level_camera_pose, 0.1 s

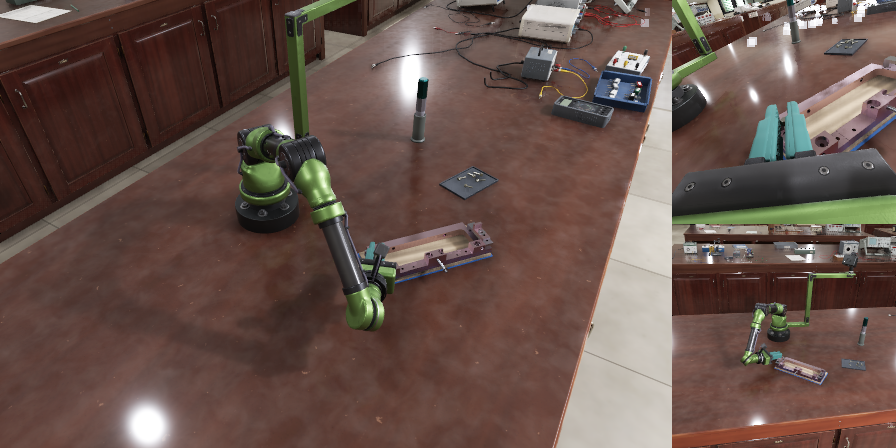R 75 729 797, 17 17 97, 98 3 -18, 11. Camera 1572, -1 63 77, 100 2 0
R519682449517517597598503482011

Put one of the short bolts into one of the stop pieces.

R519683449517517597598503482000
